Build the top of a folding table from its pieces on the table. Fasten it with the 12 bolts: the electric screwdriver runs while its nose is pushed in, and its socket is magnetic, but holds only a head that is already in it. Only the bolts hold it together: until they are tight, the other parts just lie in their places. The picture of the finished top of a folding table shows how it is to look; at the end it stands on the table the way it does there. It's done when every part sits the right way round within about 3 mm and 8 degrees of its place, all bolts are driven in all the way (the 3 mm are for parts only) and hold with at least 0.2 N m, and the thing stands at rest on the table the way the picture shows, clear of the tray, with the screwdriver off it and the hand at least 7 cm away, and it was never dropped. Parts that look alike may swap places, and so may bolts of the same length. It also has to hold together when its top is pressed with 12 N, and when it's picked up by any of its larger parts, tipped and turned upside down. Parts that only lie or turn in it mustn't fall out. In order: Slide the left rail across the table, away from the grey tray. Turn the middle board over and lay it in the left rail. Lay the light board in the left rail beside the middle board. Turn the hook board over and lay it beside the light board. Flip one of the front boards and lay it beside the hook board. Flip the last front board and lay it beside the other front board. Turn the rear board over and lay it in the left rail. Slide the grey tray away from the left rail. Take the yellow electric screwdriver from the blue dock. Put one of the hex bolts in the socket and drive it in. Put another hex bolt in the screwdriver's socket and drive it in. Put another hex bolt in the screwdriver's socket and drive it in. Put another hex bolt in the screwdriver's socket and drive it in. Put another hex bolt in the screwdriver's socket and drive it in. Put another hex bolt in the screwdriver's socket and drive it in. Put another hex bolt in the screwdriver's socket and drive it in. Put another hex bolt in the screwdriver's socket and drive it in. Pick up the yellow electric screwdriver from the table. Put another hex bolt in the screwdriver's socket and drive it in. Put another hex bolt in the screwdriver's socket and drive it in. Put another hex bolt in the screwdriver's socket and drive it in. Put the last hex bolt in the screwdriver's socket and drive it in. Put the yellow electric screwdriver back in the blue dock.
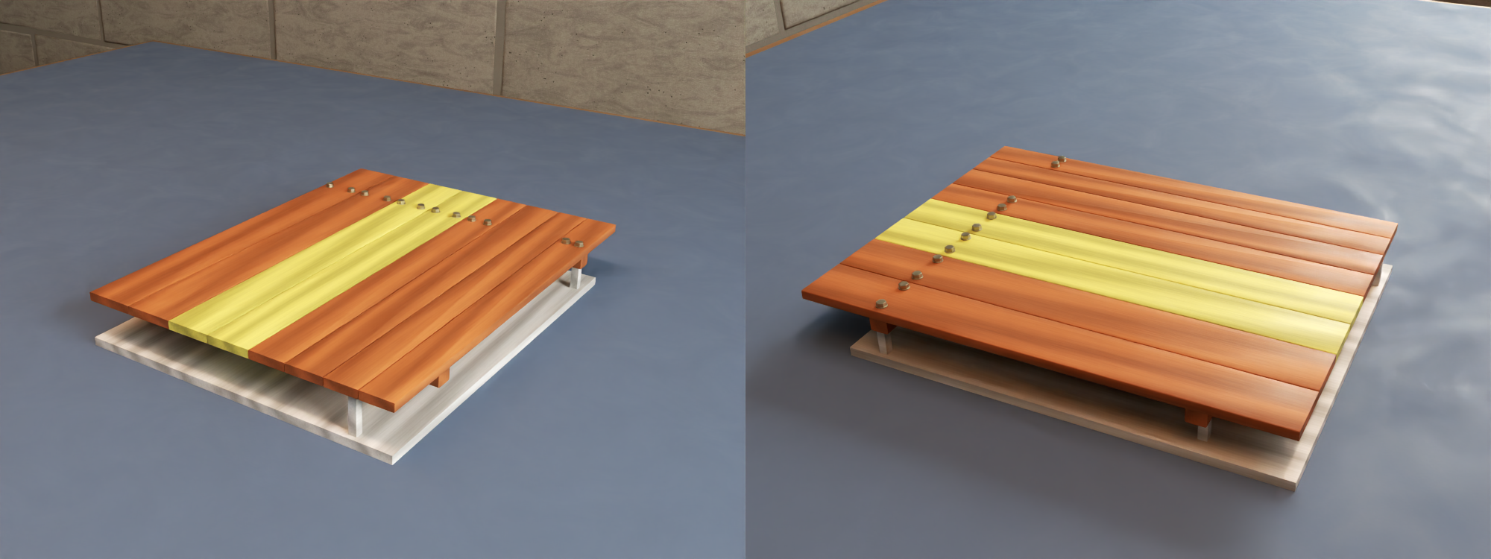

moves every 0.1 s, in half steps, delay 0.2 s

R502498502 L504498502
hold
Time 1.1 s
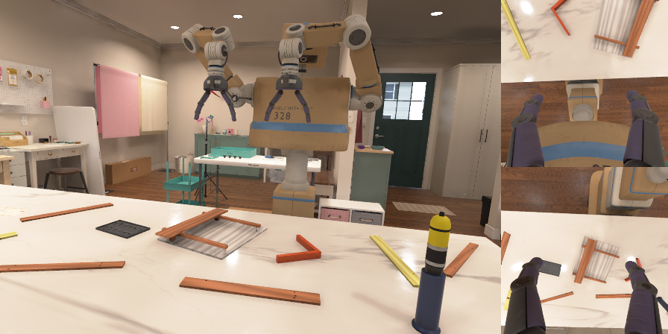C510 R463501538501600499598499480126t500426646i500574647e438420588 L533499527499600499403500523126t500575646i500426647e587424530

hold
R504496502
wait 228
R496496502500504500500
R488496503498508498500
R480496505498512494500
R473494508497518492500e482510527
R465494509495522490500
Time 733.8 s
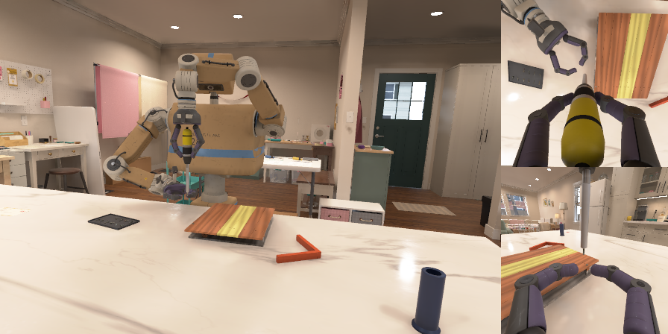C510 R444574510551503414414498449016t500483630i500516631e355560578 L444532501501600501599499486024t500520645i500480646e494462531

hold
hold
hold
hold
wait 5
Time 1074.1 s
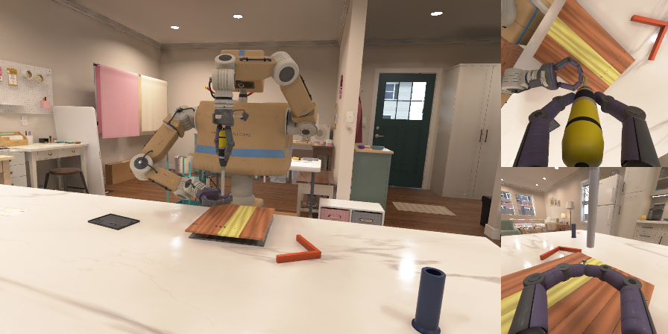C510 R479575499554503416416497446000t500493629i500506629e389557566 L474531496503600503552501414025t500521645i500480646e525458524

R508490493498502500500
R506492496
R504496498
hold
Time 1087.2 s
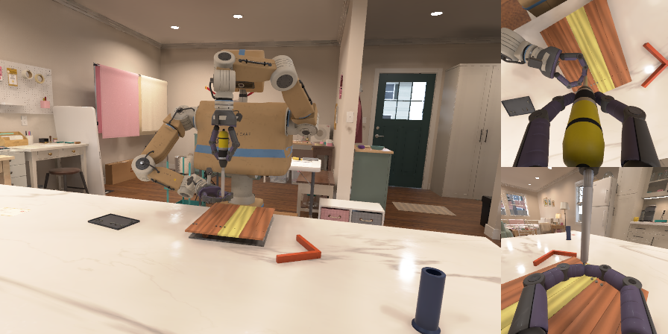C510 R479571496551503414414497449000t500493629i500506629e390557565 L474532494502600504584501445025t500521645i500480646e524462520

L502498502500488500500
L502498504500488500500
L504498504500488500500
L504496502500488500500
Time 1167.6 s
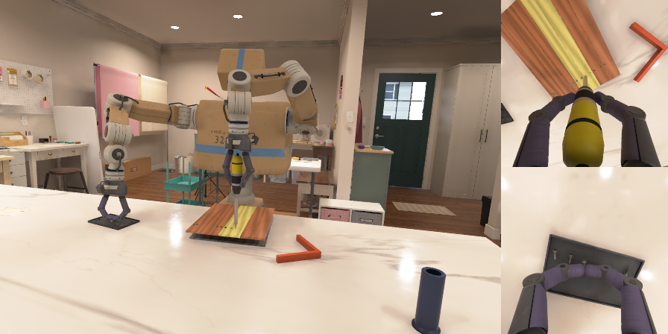C510 R384594506497600491402499518000t500492629i500506629e369495555 L487549476501600503578501437025t500521645i500480646e533468511

hold
hold
hold
hold
hold
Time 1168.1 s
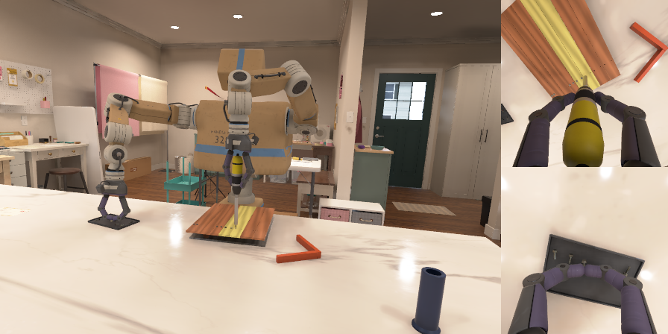C510 R384594506497600491402499518000t500492629i500506629e369495555 L487549476501600503578501437025t500521645i500480646e533468511

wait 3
L502498502
hold
hold
L504496502
L504498502
L504498504
hold
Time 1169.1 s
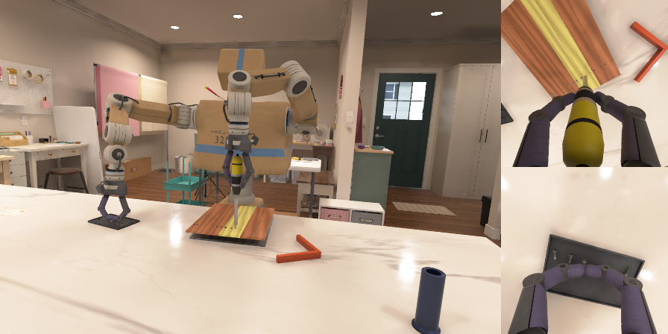C510 R384594506497600491402499518000t500492629i500506629e369495555 L487549476501600503578501437025t500521645i500480646e533468511

L504496504
L504496504
hold
L502496504
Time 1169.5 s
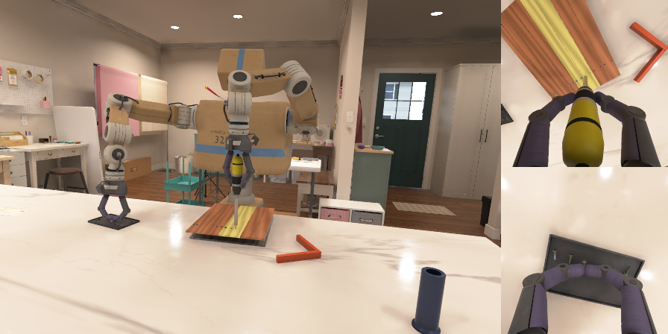C510 R384594506497600491402499518000t500492629i500506629e369495555 L487549476501600503578501437025t500521645i500480646e533468511

hold
L500498504
L500498502
L502496500
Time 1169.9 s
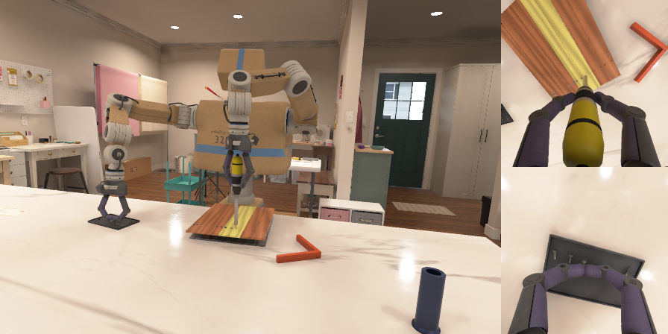C510 R384594506497600491402499518000t500492629i500506629e369495555 L487549476501600503578501437025t500521645i500480646e533468511

hold
L504498502
L504498502
L506496502
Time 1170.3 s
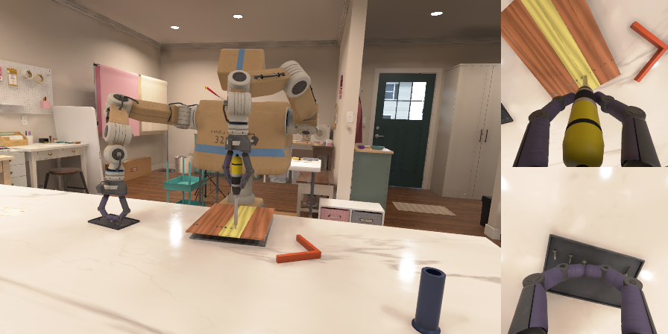C510 R384594505497600491402499518000t500492629i500506629e369495555 L486549476501600503578501437025t500521645i500480646e532468511

L506496504
L504498506
hold
L502498504
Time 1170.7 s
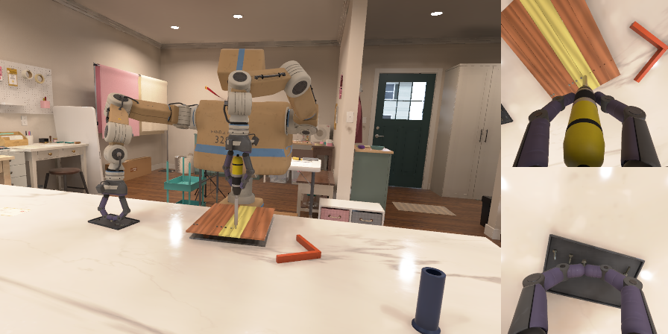C510 R384594506497600491402499518000t500492629i500506629e369495555 L487550476501600503578501437025t500521645i500480646e533468511

hold
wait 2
Le493542481
hold
L508504503
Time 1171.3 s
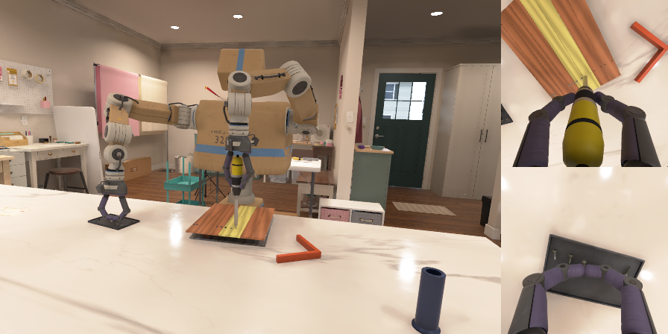C510 R384594506497600491402499518000t500492629i500506629e369495555 L487550476501600503578501437025t500521645i500480646e533468511

L504506504
R502496504 L502506504e494500502
L502504504
L502502504
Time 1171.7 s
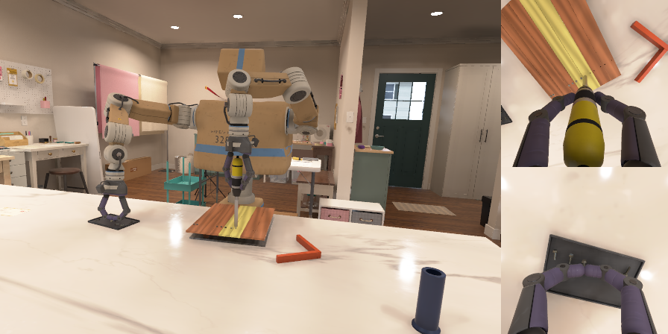C510 R384594505497600491402499518000t500492629i500506629e369495555 L487551476501600503578501437025t500521645i500480646e533474508

L504506504e496500502
L504508504
L504508504i500533484
hold
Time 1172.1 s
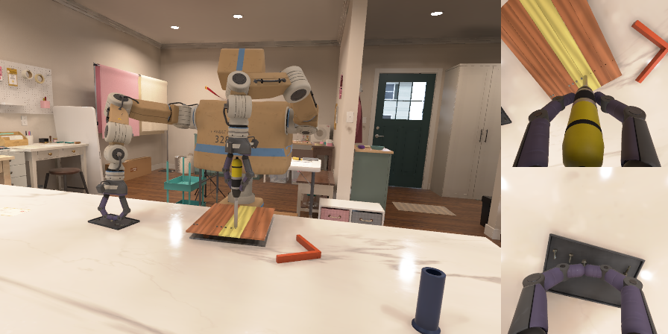C510 R384594506497600491402499518000t500492629i500506629e369495555 L486552476501600503578501437025t500521645i500480646e533472508

L504506502
hold
L502506504
hold
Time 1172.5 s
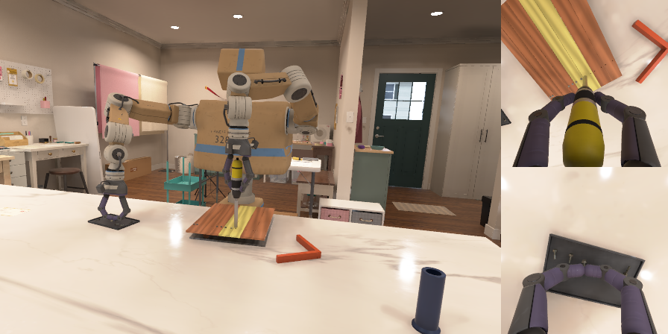C510 R384594506497600491402499518000t500492629i500506629e369495555 L487552476501600503578501437025t500521645i500480646e533472508

hold
L504506504
hold
hold
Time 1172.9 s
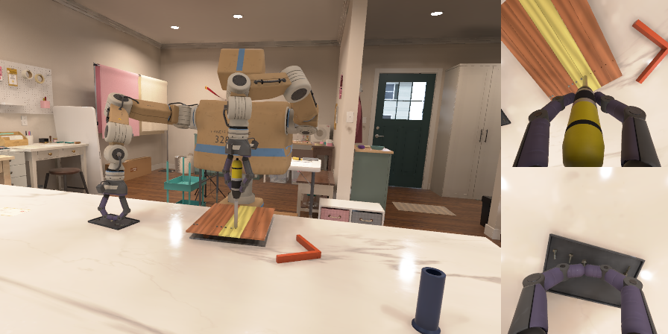C510 R384594506497600491402499518000t500492629i500506629e369495555 L486553476501600503578501437025t500521645i500480646e533473508

hold
hold
hold
hold
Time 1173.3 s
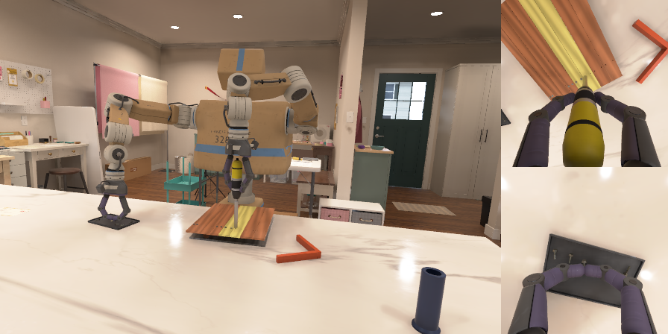C510 R384594506497600491402499518000t500492629i500506629e369495555 L487553476501600503578501437025t500521645i500480646e533473508

L504506504
hold
hold
hold
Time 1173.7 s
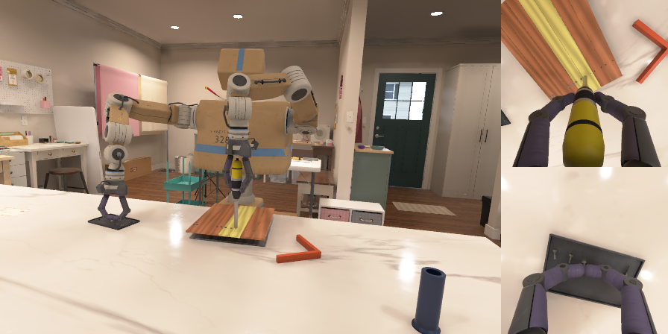C510 R384594506497600491402499518000t500492629i500506629e369495555 L487553476501600503578501437025t500521645i500480646e533473508

L504506504
hold
hold
L502506504
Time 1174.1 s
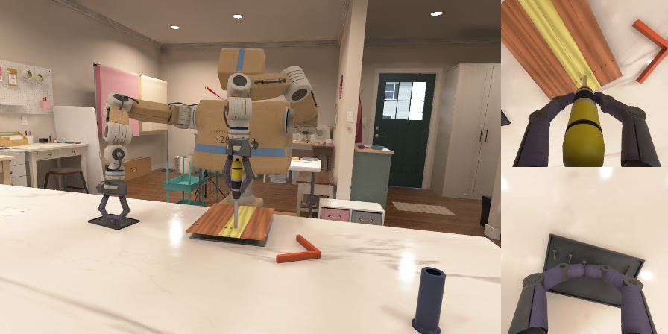C510 R384594506497600491402499518000t500492629i500506629e369495555 L487553476501600503578501437025t500521645i500480646e533473508

hold
L504506504
hold
L504506504
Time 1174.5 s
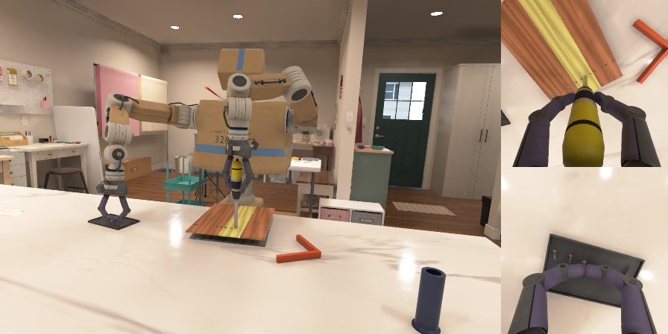C510 R384594506497600491402499518000t500492629i500506629e369495555 L487553476501600503578501437025t500521645i500480646e533473508

hold
hold
hold
L502506504
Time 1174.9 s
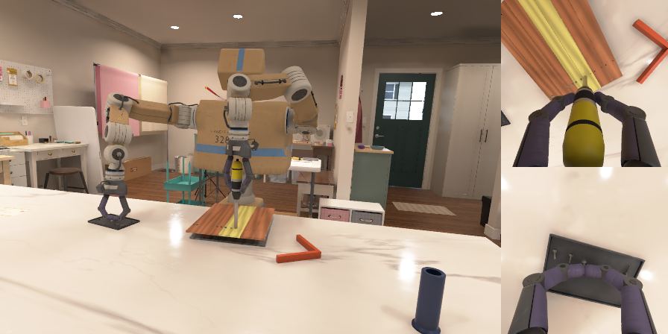C510 R384594506497600491402499518000t500492629i500506629e369495555 L487553476501600503578501437025t500521645i500480646e533473508

hold
hold
L504506504
hold
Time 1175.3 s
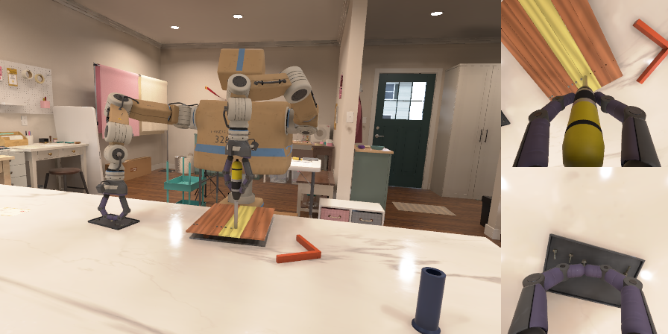C510 R384594506497600491402499518000t500492629i500506629e369495555 L486553476501600503578501437025t500521645i500480646e533473508

hold
hold
hold
hold
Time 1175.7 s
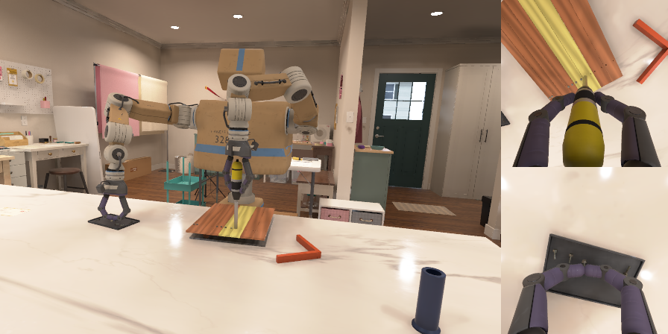C510 R384594506497600491402499518000t500492629i500506629e369495555 L487554476501600503578501437025t500521645i500480646e533473508

hold
hold
hold
hold
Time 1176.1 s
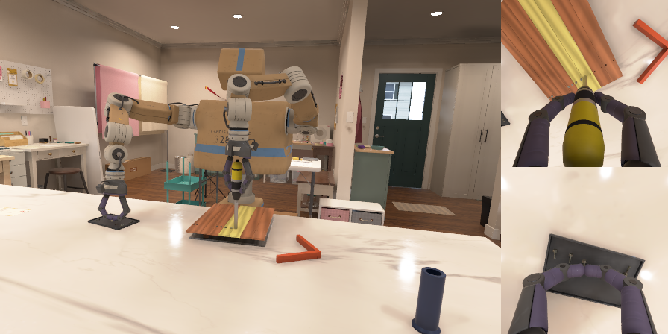C510 R384594506497600491402499518000t500492629i500506629e369495555 L487554476501600503578501437025t500521645i500480646e533473508

hold
hold
hold
hold
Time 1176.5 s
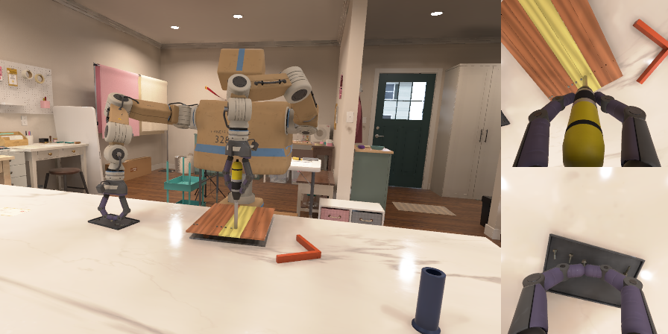C510 R384594506497600491402499518000t500492629i500506629e369495555 L487554476501600503578501437025t500521645i500480646e533473508

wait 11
R502496502500506500500 L504504502
R502492502500516500500
R502488502498534500500 L506502502502500502500
R504482504498554502500 L510502499504500506500
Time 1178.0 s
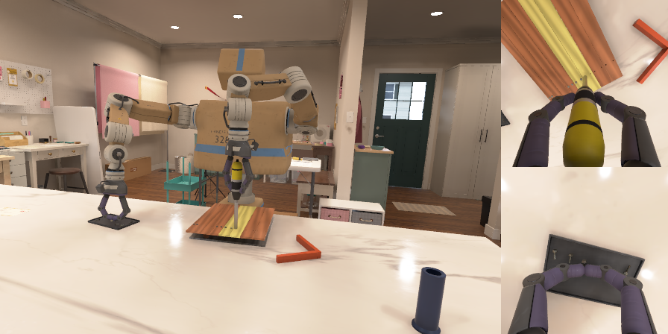C510 R384594506497600491402499521000t500492629i500506629e369495555 L487554476501600503578501437025t500521645i500480646e533473508

R504478506500574502500 L514502495507500510500
R506472506502592500500 L519502491511500511500
R504468504500606500500 L523504486513500515500
R504468504500612500500e521492480 L525506484515500519500
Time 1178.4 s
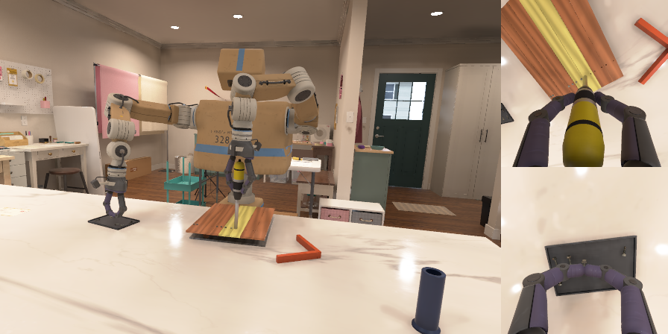C510 R385591505493599492416499554000t500492629i500506629e369495554 L488553475498600506578506437025t500521645i500480646e536473507

R504468506500612500500e526480478 L527506484515500519500
R507470508502612500500e529476480 L525508486513500517500e525522488
R505474512502612500500e525478484 L521508488511500515500i500533484
R505472514502614502500e519484491 L518504493511500513500
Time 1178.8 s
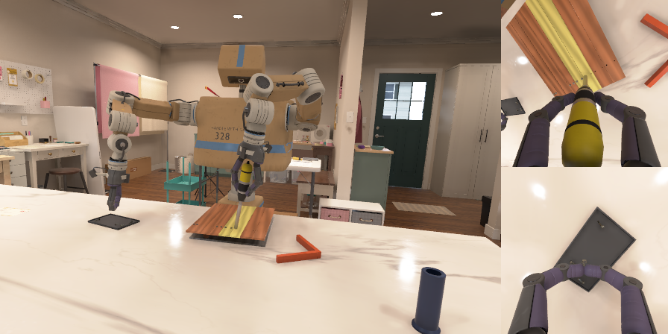C510 R385584504491600500491499600000t500492629i500506629e372493551 L492553471484597518575524439025t500521645i500480646e543475503

R505468516500614502500e512482495 L512492497507500508500e504506500
R507474519500614500500e506482500 L508488501
R508478521500612500500e500482504 L502482506i500534483
R508480525500612500500 L499476508498500496500
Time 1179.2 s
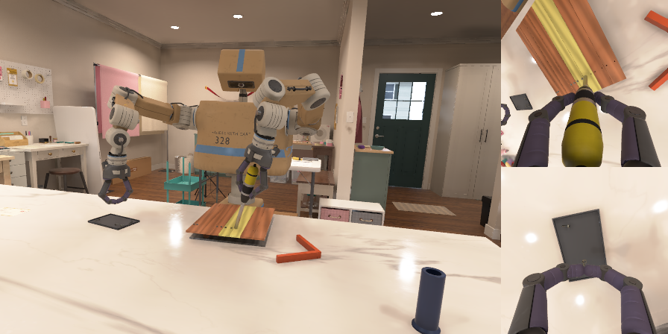C510 R384579505494600507568499573000t500492629i500506629e375489550 L495553469477594524573533440025t500521645i500480646e547479503

R508478525500612500500e487490515 L493470511493498492500
R508480527502614500500 L487470517489500489500
R508480525502612500500e480492524 L484472521487500485500
R508480525500612500500 L480472522485500481500
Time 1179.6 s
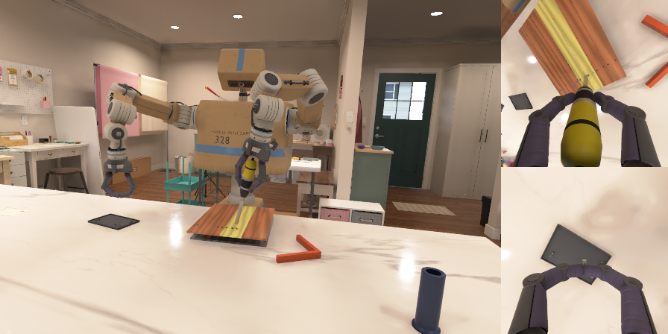C510 R384575511501600509600499498000t500493629i500506629e372485554 L494549470480596520575528440025t500521645i500480646e545475504

R508478525500614500500e473492536 L478472526485502481500
R508480527500614498500e473492538 L476472532485504481500
R510480525500608498500 L475472536487508485500
R510482523500598500500 L473470540489514491500e463468535
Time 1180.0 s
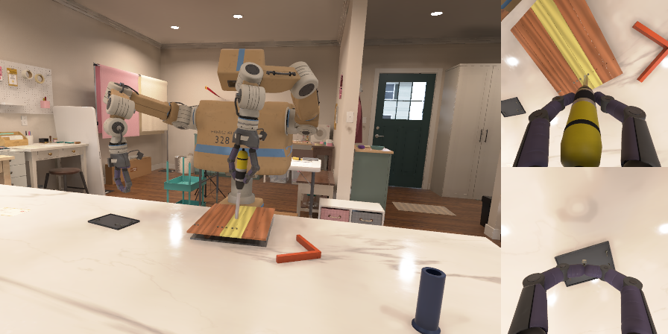C510 R384571518508600505566499425000t500493629i500506629e366484561 L489544475494599510577511437025t500521645i500480646e538469508

R507486519502582500500e486496525 L473470546494520494500
R507488516500562500500 L474466550496524496500
R507490510500540500500 L472466550498526500500
R504494506500520498500 L472468550500526500500
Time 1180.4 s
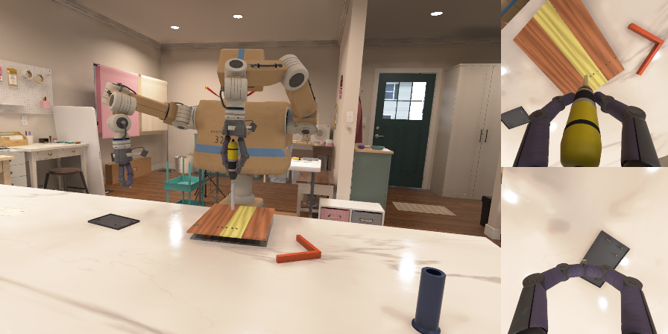C510 R386568524509600499505498400000t500493629i500506629e361483569 L482538483502600503569501428025t500521645i500480646e531462516

R502496504502508498500 L477472542502522500500
R502496502500502500500 L482478533502518500500
L490484523500512502500
L497490514500506502500
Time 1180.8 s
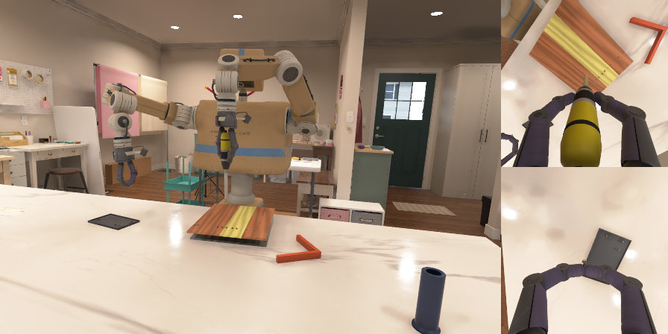C510 R387567525510599498490499400000t500493629i500506629e360483571 L476532493502600502555500417025t500521645i500480646e528458521

L501494508t500478491
hold
hold
hold
